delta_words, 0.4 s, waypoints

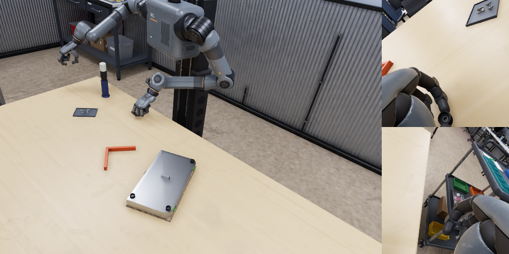R -660 714 1572, 0 100 0, -91 0 -42, 15, tips 17 25 107, 26 68 109, 6 43 75, -13 41 67. L -197 848 1283, -5 100 3, 67 1 74, 6, tips 17 -29 107, 25 -59 109, 6 -43 70, -13 -41 62. Base. Camera 848, 5 57 82, 100 -9 0

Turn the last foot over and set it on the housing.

R right 0 open 1t500500500i500500500m500500500r500500500 L down 1 tipaway 0 open 5t500504500i500496500m500500499r500499499 B500500500
